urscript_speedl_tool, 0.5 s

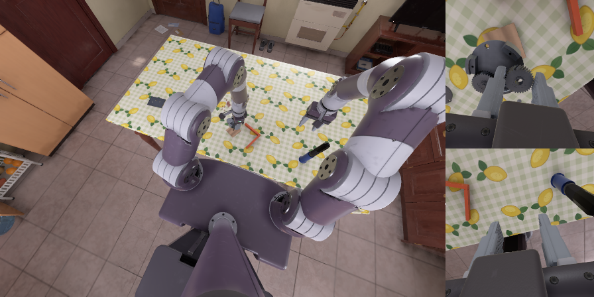R 389 592 351, 1 100 1, 91 0 -42, 50. L 78 748 450, 1 100 1, 17 1 -99, 38. Base. Camera 884, 0 93 37, 100 0 0

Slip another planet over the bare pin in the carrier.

speedl(in_tool([0.000, 0.000, 0.000, 0.00, 0.00, 0.00]), a=5) # right
rq_move(120) # right
speedl(in_tool([-0.003, -0.001, 0.016, 0.00, 0.00, 0.00]), a=5) # left
rq_move(181) # left
set_base([0.000, 0.000, 0.000])
